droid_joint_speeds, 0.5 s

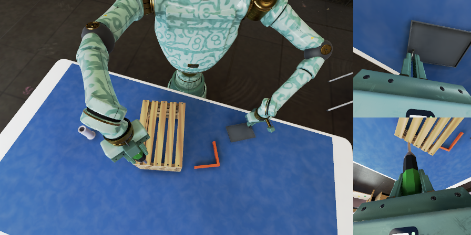R joints 106 20 -88 45 128 -101 17, 671 -189 388, 23 19 -95, -64 77 0, 34. L joints 67 60 -98 99 -132 72 36, 405 342 31, 0 1 -100, 18 -98 -1, 7. Torso joints 359. Base. Camera 766 -79 910, -40 0 -92, -4 100 2

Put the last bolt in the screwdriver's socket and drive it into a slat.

[-0.02, 0.01, 0.00, 0.00, -0.02, 0.02, -0.02, 0.78, 0.00, 0.00, 0.00, 0.00, 0.00, 0.00, 0.00, 0.92, 0.000, 0.000, 0.000, 0.000]
